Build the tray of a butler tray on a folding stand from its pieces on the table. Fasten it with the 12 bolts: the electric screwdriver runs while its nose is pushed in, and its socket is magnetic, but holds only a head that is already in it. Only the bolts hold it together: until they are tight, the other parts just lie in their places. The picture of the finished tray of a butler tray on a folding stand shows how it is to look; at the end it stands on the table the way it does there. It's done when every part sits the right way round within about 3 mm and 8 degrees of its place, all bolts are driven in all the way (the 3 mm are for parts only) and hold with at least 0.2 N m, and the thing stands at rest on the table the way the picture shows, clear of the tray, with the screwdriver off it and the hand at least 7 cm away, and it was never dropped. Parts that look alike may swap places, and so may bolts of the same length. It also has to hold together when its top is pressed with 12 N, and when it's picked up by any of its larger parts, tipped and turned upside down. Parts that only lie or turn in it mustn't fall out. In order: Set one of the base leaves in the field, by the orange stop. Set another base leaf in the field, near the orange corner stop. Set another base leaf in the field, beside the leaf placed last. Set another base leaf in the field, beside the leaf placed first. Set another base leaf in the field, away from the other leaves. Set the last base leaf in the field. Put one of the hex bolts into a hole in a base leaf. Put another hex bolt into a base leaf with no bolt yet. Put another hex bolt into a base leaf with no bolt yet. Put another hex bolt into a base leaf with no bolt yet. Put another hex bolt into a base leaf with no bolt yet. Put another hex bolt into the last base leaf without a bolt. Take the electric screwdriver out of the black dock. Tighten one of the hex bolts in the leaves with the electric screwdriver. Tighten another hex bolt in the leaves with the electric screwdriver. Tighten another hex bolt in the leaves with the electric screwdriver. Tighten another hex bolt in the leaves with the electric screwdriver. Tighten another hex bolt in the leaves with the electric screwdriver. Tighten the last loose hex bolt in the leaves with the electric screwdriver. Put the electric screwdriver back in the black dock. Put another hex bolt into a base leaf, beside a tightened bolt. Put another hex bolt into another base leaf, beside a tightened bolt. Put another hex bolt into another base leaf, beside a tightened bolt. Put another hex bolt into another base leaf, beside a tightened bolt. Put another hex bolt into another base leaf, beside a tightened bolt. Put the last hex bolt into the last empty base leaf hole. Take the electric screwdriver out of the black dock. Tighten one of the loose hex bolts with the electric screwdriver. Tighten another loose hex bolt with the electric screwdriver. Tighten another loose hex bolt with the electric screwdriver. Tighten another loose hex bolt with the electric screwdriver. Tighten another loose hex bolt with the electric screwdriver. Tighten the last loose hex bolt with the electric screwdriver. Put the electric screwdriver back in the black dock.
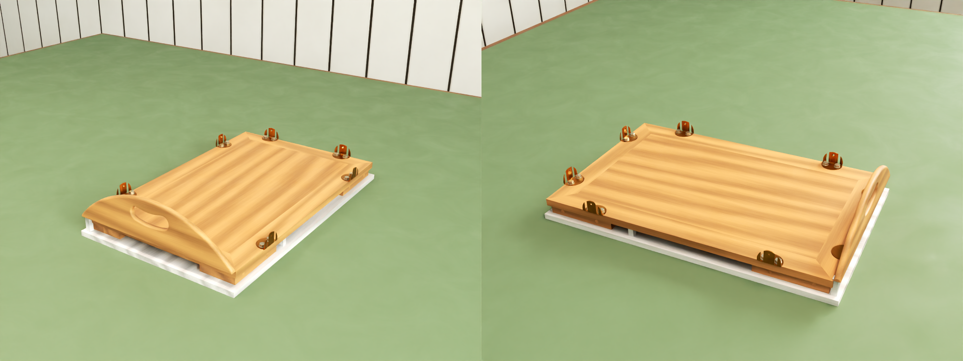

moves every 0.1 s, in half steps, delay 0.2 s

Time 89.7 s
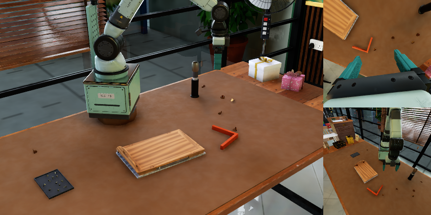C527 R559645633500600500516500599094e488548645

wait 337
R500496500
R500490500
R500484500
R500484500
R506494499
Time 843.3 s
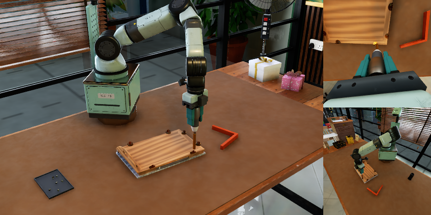C527 R529680567500600500574500568037e521586640

R505480545500496500500
R508482575500494500500
R509484597502490501500
R510484610502484501500
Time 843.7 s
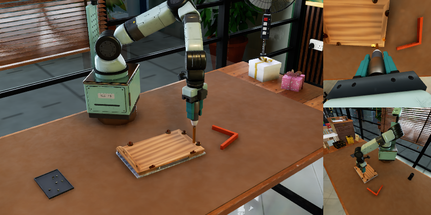C527 R529675576500600500572500569037e520581649

R509484607500482500500
R508482606500478500500
R509480607502474501500
R509480607502470501500
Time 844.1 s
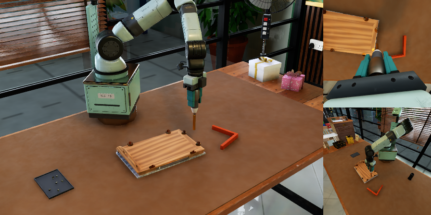C527 R531672599500600500562500578037e514574668

R509480607500468500500
R509482607500466500500
R510484613500464500500
R511484611502462501500
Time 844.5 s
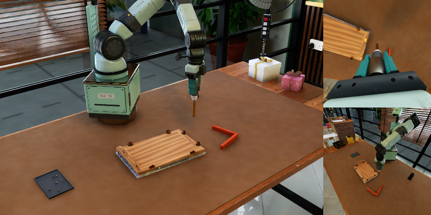C527 R533668621500600500543500590037e503567684

R513482610500462500500
R514478608500462500500
R515478606500462500500
R514476611502460501500
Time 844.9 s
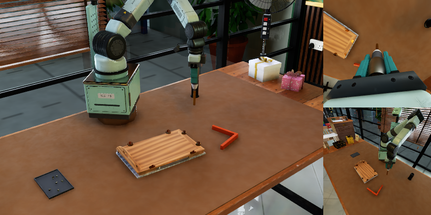C527 R535665642500600500520500598037e493564694

R511478609502462501500
R510480610501464498500
R508480609501466498500
R510480610500466500500
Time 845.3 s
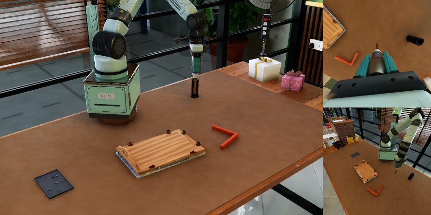C527 R538660667499600500489500599037e478561705

R511482609500470500500
R510484610500472500500e469504522
R510484610502476501500
R509486612502478501500
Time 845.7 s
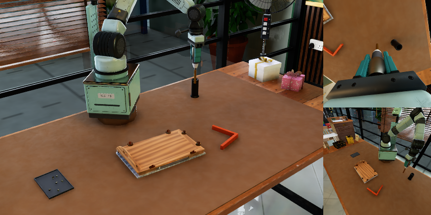C527 R540657687500600499469500595037e472561710

R509496607500482500500
R508530585501488498500
R506566553501492498500
R505582523
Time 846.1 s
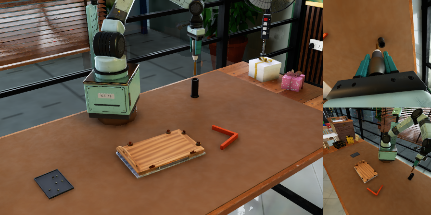C527 R542656710499600499455500589037e467565716

R503578507
R501560498
R500540500
R501522498
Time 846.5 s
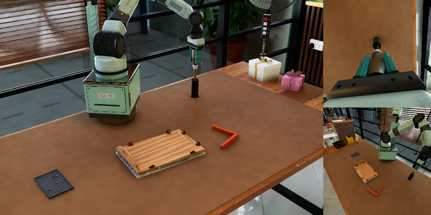C527 R542672715500600500453500588037e471573721

R501514498
hold
hold
hold
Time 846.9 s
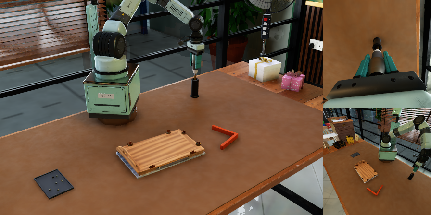C527 R542677715500600500453500588037e473576723

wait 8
R498502499
R498506499
R500514500
R501522498
R501528498
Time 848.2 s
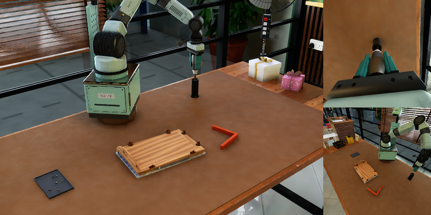C527 R542678715500600500453500588037e473577723

R501528498
R500524500
R501520498
R500516500
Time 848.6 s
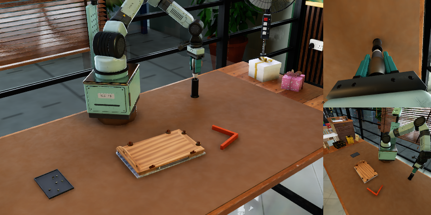C527 R542684715500600500453500588037e475580724

R500510500
R500506500
hold
R500502500
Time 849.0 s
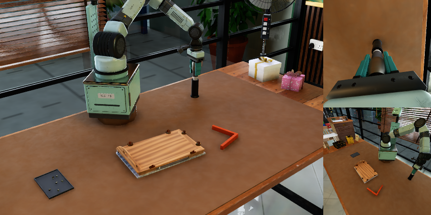C527 R543687715500600500453500588037e476582725

hold
hold
R498500499500500500500
hold
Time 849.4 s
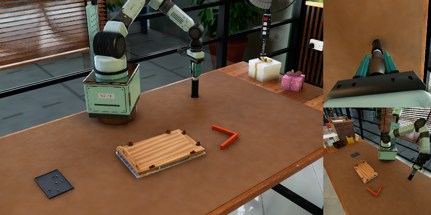C527 R542688715500600500453500588037e477582725

R500500500
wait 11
R501500498500500500519
hold
hold
hold
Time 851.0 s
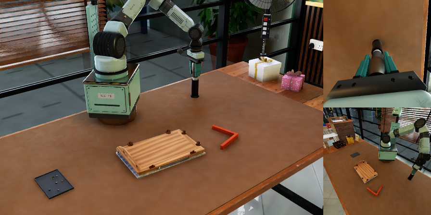C527 R542688715499600500453499588037e477582725

hold
hold
hold
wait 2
R500496500
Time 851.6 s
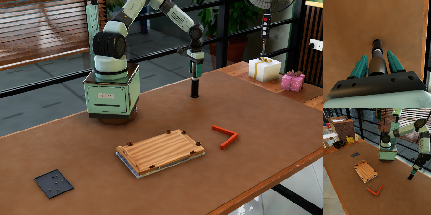C527 R542688715500600500453500588056e477582725

R500492500
R500484500
R499476502
R500460503
R500444503
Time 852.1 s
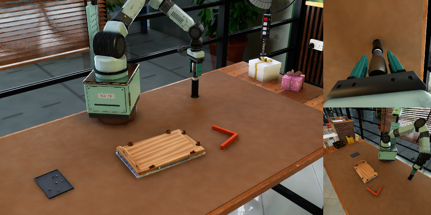C527 R542686715500600500453500588056e476580724

R499430502
R499424502
R499444502
R500474500
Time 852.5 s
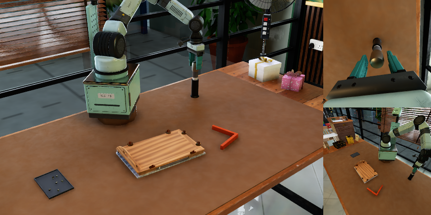C527 R542676715500600500453500588056e473576722

R501484498
R500482497
R499472492
R497466480
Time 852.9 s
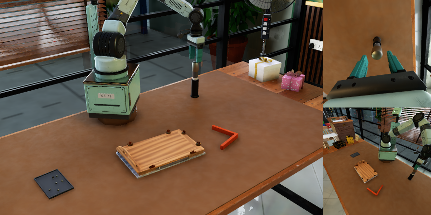C527 R542667715500600500453500588056e470571720

R492476450
R482494418500498500500
R476508402
R475514401499496502500e515468462
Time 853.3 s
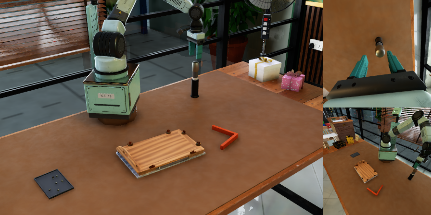C527 R541662710500600500453500588056e469567718

R477518395499494502500
R482518394500494500460
R486518392500494500460
R488520396500492500460
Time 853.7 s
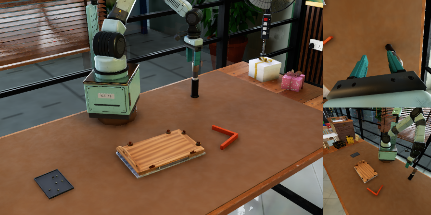C527 R536665686499600500450499587056e474560707

R487520397497492500465
R488518396497492500500
R492518394500490500500
R494520395500488500500
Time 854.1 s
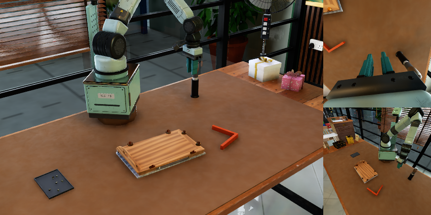C527 R534668667499600500446499584018e480558700

R491522393500488500500
R487522397500488500500
R484520398498488499500
R478520401498488499500
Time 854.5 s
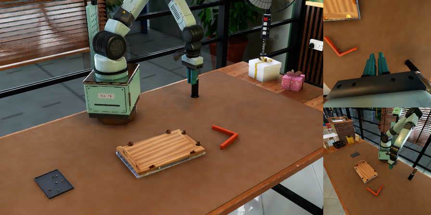C527 R532673644499600501439499579012e491558688

R470520400498488499500
R464520403500486500500
R458520404500486500500
R453520405500486500500e517504411
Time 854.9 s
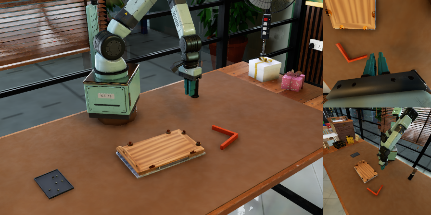C527 R528677623500600500433500574012e500559673

R447520406499486502500
R443520411499484502500
R437522416500484500500
R433522418498486499500
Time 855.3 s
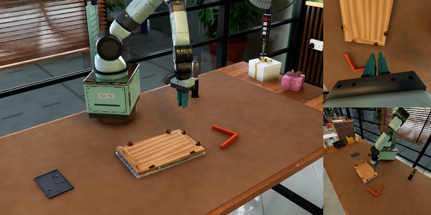C527 R518681603500600500425499566012e504561654

R424522421498486499500
R420520430500484500500
R414518431500484500500
R416516435500486500500
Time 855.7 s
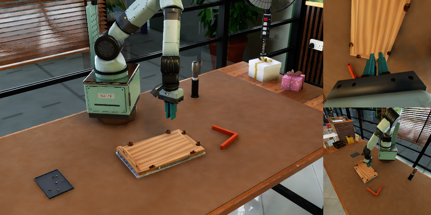C527 R502687584500600500418500557012e503563631

R415518444500486500500
R410520448499486502500
R407522455499486502500
R401524459500486500500e440508418
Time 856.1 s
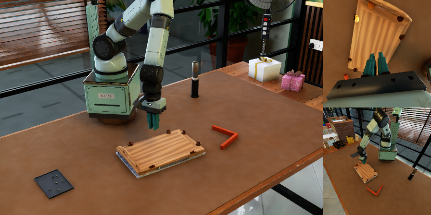C527 R486690572500600500413500549012e498564617

R398522464500486500500
R397520466500488500500
R401520466500488500500
R402520465500488500500
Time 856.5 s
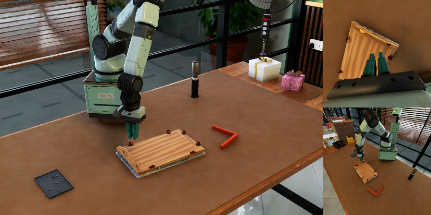C527 R465695563500600500408500539012e486566600

R402518462500488500500
R404514459498490499500
R407514455500490500500
R404514451499492502500
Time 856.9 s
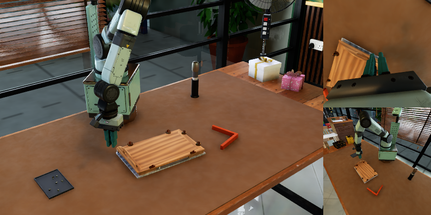C527 R445699556500600501405500531012e473570587

R403516446499492502500
R404516439500492500500
R409512435500494500500
R414510434500494500500
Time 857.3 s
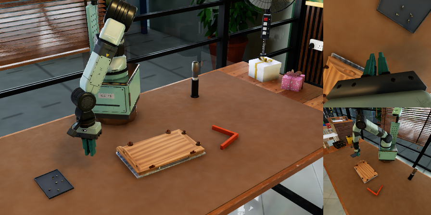C527 R425702546500600500403500525012e461577578

R416510432
R420512433497498500500
R431516441497498500500
R443522452
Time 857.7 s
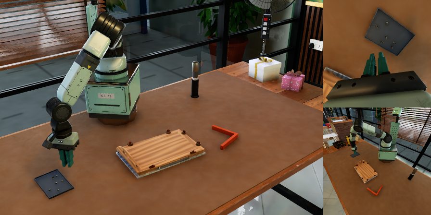C527 R406704532500600501402500521012e450588570

R464528472
R487528491
R498524499
R500514500
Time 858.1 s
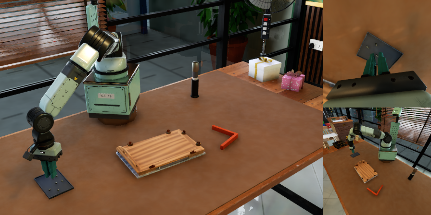C527 R394709522500600500402500520012e441598565

hold
R502502501
hold
hold
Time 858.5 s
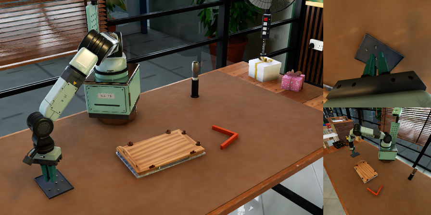C527 R394712522500600500402500520012e440601564

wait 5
R500502497
R499506494
R499508494
R499508494e491506499
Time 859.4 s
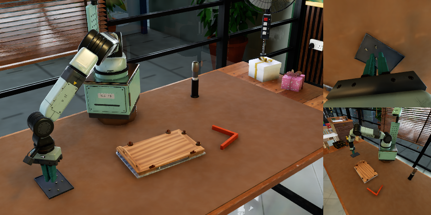C527 R394712522500600500402500520012e440601564

R500510493
R499510492
R500510493
R499510494
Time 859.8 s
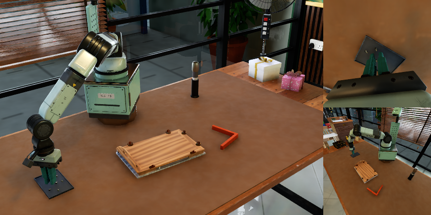C527 R394714521500600500402500520012e439602564

R499510494500498500500
R498512496
R498512499
R500510500
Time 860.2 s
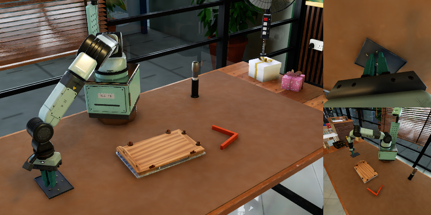C527 R394716519500600500402500519012e438605563

R500508500
R500506500
R500504500
R500504500
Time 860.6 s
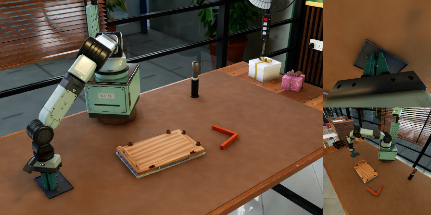C527 R394718519500600500402500519012e438607563

hold
hold
R500500500
hold
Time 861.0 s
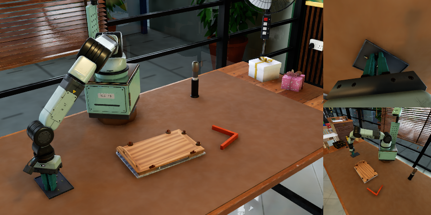C527 R394719519500600500402500519012e438607563

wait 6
R500500500500500500495
hold
hold
R500500500500500500497
hold
hold
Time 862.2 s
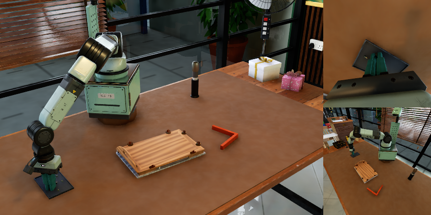C527 R394719519500600500402500519006e438607563

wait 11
R500498500
R500496500
R500490500
R500484500
R505476503
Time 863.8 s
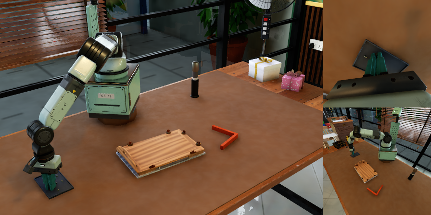C527 R394719519500600500402500519006e438607563

R516466509
R530454516500498500500
R547442526502496501500
R560436536502494501500
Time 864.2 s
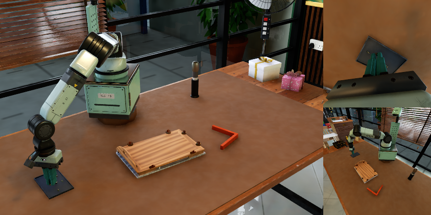C527 R396713520500600499402500519006e440602564

R570436540501492498500
R576444545501490498500
R588454548500486500500
R595470553502484501500
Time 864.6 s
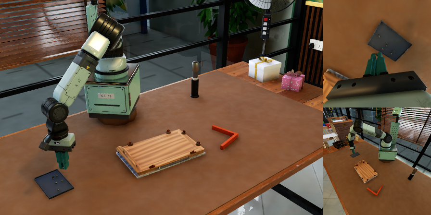C527 R409700528500600499401500514006e450588570

R592484553503484500500e547452544
R594494555501482498500
R595498553500482500500
R593498552500482500500
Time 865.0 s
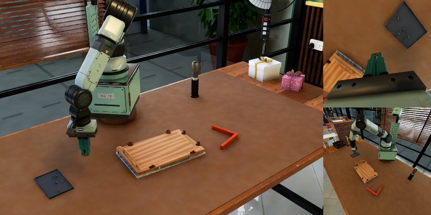C527 R431694540500600500400500501006e464573581

R593498552501480498500
R591500548501480498500
R593502545500480500500
R595502546502482501500
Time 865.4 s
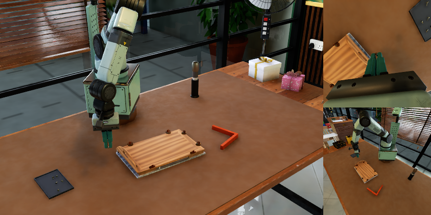C527 R448694550500600500401500489006e471568588

R598502545502482501500
R596502544500484500500
R595502543500486500500
R595512543501486498500
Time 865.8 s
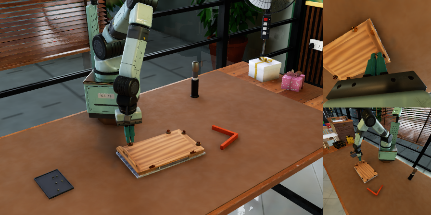C527 R470694560499600500403499475006e484565600

R590530547501488498500
R577546547500492500500
R553554546500494500500
R533554536
